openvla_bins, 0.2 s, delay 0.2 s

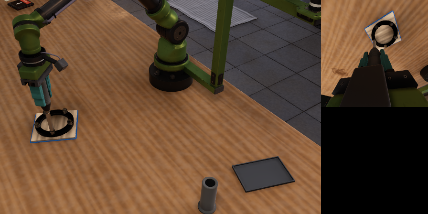R -340 -27 1053, 0 78 63, 18 -61 77, 34. Camera 802, 0 -78 -63

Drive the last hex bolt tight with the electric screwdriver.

128 129 128 128 128 128 0
